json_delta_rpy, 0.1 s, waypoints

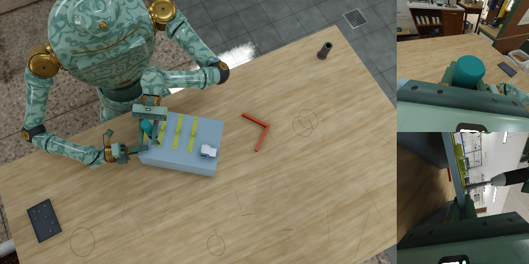R 535 -33 129, 28 96 1, 0 -1 100, 12. L 567 -11 303, 79 -48 -37, -55 -83 -8, 33. Base. Camera 943 8 1384, -29 13 -95, 43 90 0

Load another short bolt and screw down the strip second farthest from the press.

{"right": {"position": {"x": -0.4, "y": -0.3, "z": -4.1}, "rotation": {"roll": -0.3, "pitch": 0.2, "yaw": 0.4}, "grip": 0.00}, "left": {"position": {"x": -2.4, "y": -3.7, "z": -0.9}, "rotation": {"roll": 1.4, "pitch": -0.8, "yaw": -0.1}, "grip": 0.22}, "base": {"forward": 0.5, "left": 0.0, "turn_left": 0.0}}
